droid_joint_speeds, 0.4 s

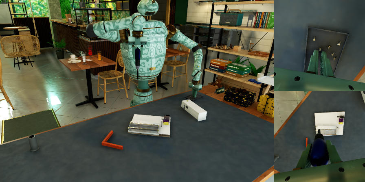R joints 114 61 -93 113 149 -125 -53, 399 -296 1235, 1 -1 -100, 51 86 0, 35. L joints 39 58 -83 96 70 -67 162, 321 345 785, -1 4 -100, -100 -9 0, 8. Torso joints 441. Base. Camera 1427 -906 1505, -79 47 -39, 51 86 0

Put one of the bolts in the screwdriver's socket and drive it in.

[0.00, 0.00, 0.00, 0.00, 0.00, 0.00, 0.00, 0.78, -0.02, -0.03, 0.00, -0.05, -0.02, 0.04, -0.02, 0.92, 0.000, 0.000, 0.000, 0.000]
